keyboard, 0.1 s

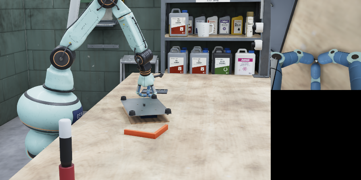R 63 481 2061, 9 92 38, -21 39 -90, 10, tips 0 -13 133, 12 6 132, -11 6 132. Base. Camera 1244, 0 21 98, 100 1 0

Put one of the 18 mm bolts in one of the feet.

> x8
